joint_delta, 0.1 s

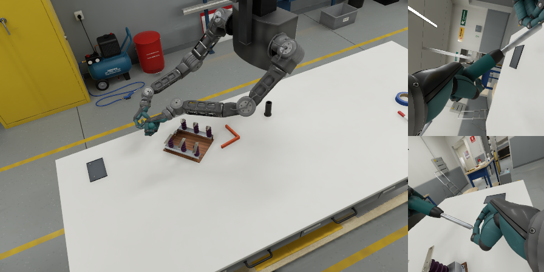R joints 30 21 -19 60 81 -41 6, 688 -181 135, 9 83 -55, 99 -12 -2, 0, tips 18 39 106, 19 51 108, 6 44 66, -10 41 59. L joints 46 -1 -56 61 145 50 -148, 739 -16 226, 66 43 -61, -73 54 -42, 0, tips 36 -63 103, 20 -36 70, 5 -35 69, -9 -32 63. Torso joints 427. Base. Camera 1086 1089 1340, -37 -60 -71, -80 59 -8

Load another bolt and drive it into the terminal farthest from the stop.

R501500500499500500499501t501503498i500497498m500500500r500500500 L500499501501503501498500t499498499i502492488m500488491r499492490 B500500500
